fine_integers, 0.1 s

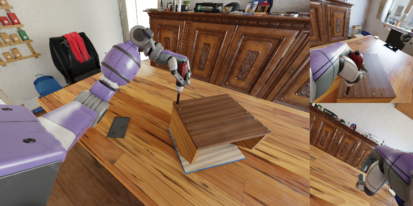R 539 -350 303, 51 13 -85, 86 0 51, 1, tips 18 35 107, 18 59 108, 6 43 74, -10 40 66. L 528 181 339, -34 -64 -69, -87 50 -4, 0, tips 16 -42 123, 24 -49 124, 6 -44 121, -10 -44 55. Base. Head 35 40. Camera 155 49 565, 62 44 -65, 58 -81 0
53874,-34986,30304,19263,19916,6672,133,1764,3489,10659,1824,5920,10776,587,4324,7387,-1002,3986,6592,52791,18137,33854,11859,-20884,5562,0,1558,-4200,12257,2379,-4864,12448,556,-4436,12129,-1031,-4376,5530,0,0,0,6181,7012

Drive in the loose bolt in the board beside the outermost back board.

53866,-35023,30286,19265,19917,6673,153,1760,3463,10610,1882,5960,10778,623,4337,7372,-1002,3978,6592,51758,17041,34438,11869,-20885,5539,0,1456,-6685,11065,2015,-3786,11960,371,-2627,10622,-1027,-4307,5593,0,14,0,6170,7014
